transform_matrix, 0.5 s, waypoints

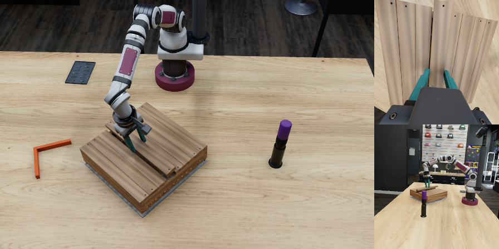R 470 -86 125, -14 11 -98, -74 64 18, 37. Camera 1241 123 1080, -67 -4 -74, -5 100 -1
matrix: -0.652 -0.745 -0.140 0.470 -0.758 0.644 0.106 -0.086 0.011 0.176 -0.984 0.125; gripper: 0.037

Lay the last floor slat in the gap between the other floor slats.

matrix: -0.652 -0.746 -0.139 0.471 -0.758 0.643 0.105 -0.085 0.011 0.174 -0.985 0.118; gripper: 0.027
